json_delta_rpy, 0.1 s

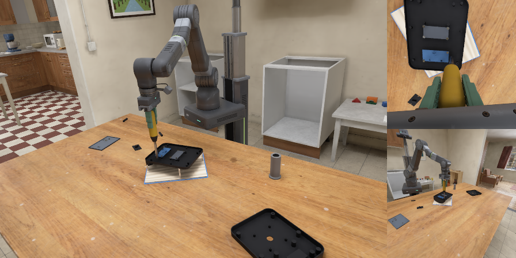R 562 335 225, 2 -1 -100, 74 67 0, 34. Base. Camera 931 1305 630, -46 -79 -40, -85 53 -8

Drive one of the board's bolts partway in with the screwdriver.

{"arm": {"grip": 0.00}}
